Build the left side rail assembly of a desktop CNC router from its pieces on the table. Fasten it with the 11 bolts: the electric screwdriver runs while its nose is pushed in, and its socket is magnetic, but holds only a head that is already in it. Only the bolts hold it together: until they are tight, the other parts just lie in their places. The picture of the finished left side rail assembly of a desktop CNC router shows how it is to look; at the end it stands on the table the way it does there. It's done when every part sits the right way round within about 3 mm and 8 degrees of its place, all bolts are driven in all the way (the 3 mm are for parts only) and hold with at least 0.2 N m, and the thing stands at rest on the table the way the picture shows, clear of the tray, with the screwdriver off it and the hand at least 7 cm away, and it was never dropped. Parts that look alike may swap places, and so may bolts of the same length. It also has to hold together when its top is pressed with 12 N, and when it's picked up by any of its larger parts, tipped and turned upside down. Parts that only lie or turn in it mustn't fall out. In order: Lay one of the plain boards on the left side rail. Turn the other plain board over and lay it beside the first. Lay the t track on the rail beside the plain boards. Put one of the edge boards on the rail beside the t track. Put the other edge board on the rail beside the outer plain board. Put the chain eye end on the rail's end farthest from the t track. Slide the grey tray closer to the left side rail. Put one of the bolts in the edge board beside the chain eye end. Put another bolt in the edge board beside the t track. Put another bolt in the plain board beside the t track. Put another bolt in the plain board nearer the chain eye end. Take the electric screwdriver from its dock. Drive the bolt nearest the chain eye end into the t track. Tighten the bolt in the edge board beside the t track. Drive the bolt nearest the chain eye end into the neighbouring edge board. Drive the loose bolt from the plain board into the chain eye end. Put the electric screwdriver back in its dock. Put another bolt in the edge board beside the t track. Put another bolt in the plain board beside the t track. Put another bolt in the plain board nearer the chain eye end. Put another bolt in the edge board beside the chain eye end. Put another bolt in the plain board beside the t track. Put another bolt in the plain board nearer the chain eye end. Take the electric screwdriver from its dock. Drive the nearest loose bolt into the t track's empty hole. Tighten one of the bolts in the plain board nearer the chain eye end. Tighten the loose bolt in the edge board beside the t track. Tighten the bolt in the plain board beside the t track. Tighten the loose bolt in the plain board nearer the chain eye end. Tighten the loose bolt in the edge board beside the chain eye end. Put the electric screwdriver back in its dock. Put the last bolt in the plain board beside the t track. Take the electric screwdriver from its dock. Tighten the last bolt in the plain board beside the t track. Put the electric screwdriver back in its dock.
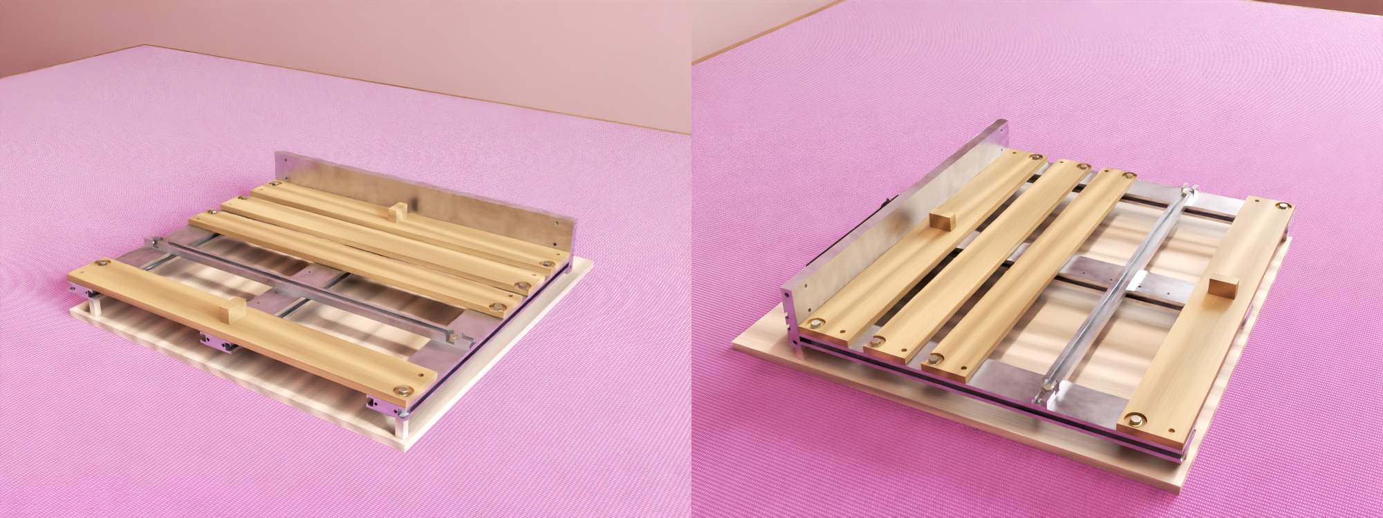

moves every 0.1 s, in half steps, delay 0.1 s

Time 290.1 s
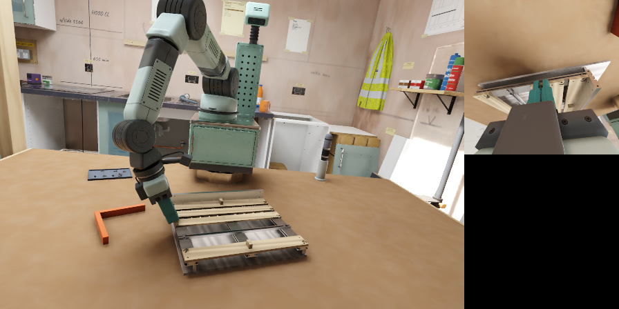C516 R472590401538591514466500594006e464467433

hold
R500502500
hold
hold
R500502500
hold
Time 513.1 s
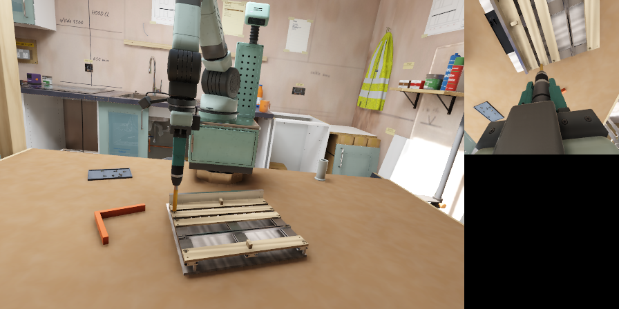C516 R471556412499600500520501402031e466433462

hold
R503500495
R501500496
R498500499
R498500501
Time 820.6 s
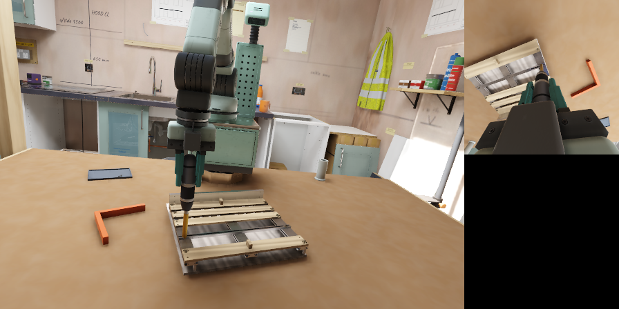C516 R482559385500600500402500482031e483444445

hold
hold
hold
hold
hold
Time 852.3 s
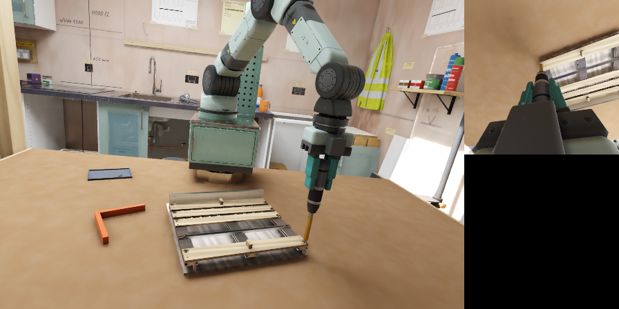C516 R554555391500600500402500482031e522449449

R499500496
R497500497
R496500499
R496500501
R496500501
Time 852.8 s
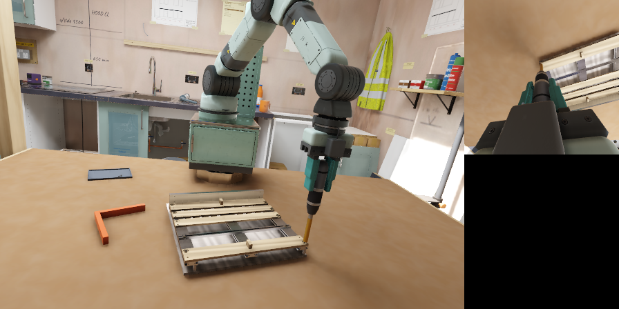C516 R554556390500600500402500482031e522449448

R496500501
R497502503
R497502505
R500502506
hold
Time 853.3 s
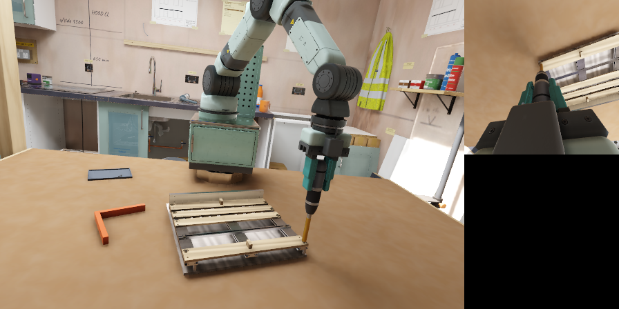C516 R553556391500600499402500482031e521449449

R502500506
R503502503
R505502503
R504500501
R504500499
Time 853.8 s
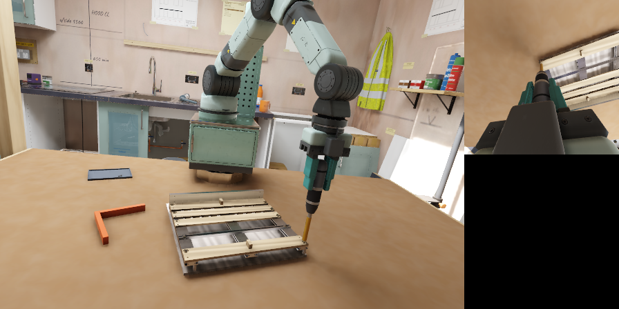C516 R554556391499600500402499482031e522449449

R503500497
R503500497
R503500495
hold
R499500498
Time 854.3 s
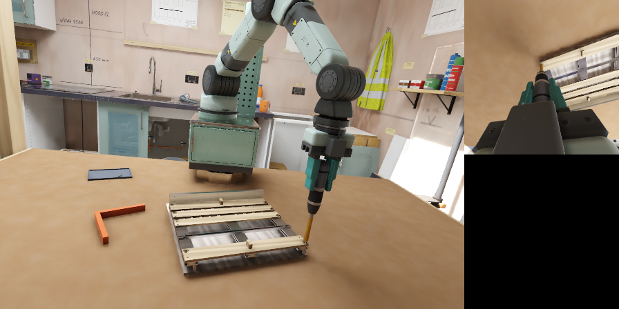C516 R554556391499600500402499482031e522449449

R496500501
hold
R496500501
R496500499
R496500499
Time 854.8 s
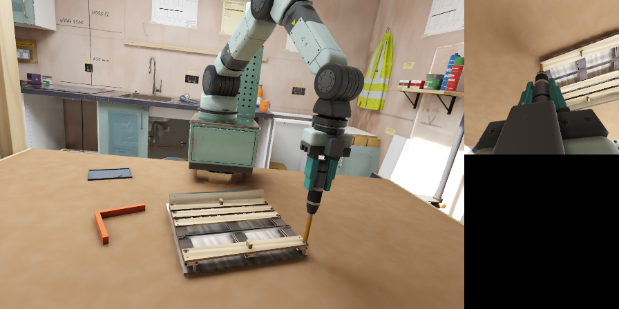C516 R554556391500600500402500482031e522449449

hold
R500500500
hold
R502500499
R502500499
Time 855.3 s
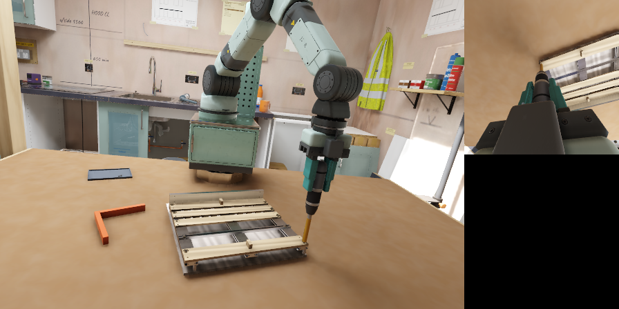C516 R553556391500600500402500482031e521449448

hold
hold
R500500500
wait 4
R500502500
R501506502
R502508501
R502508501
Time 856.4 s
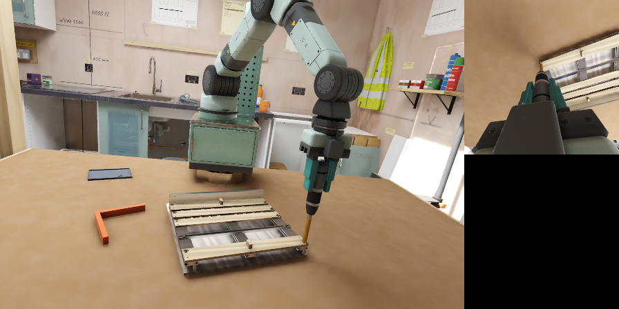C516 R554556391499600500402499482031e522449448

R500508500
hold
R500508500
hold
R501510502
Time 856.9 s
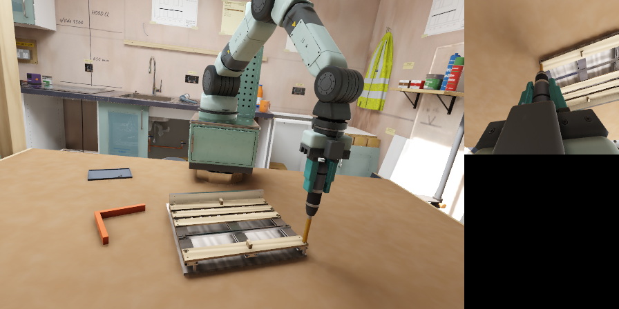C516 R554557391499600500402499482031e522450448

hold
hold
hold
R500508500
R500510500
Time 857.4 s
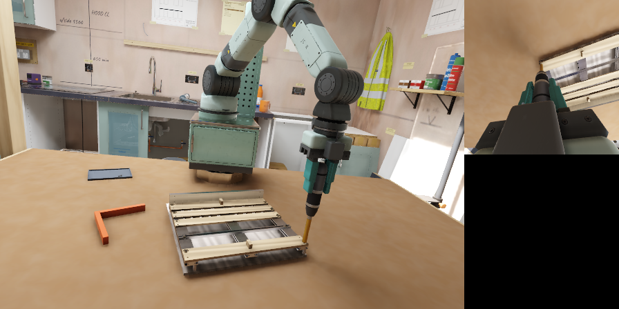C516 R554557391499600500402499482031e522450448

hold
hold
hold
R501510502
hold
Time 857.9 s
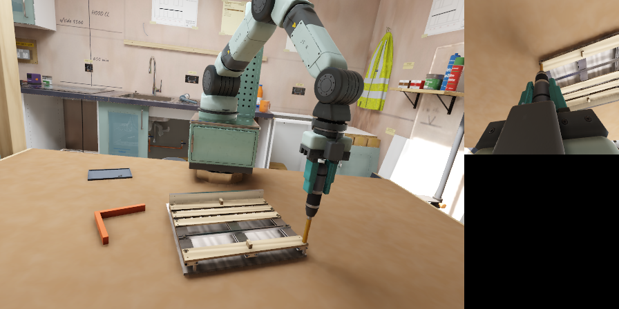C516 R554557391499600500402499482031e522450448

hold
hold
hold
R500510500
hold
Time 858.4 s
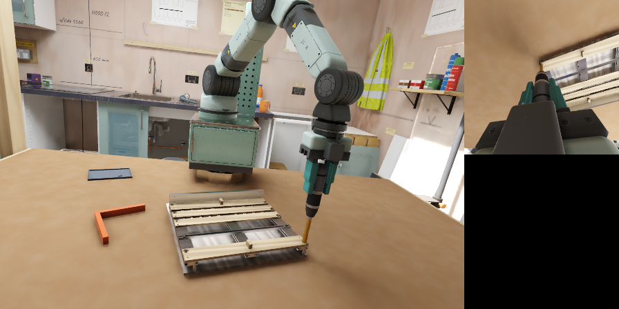C516 R554558391499600500402499482031e522450448

hold
R501510502
hold
hold
hold
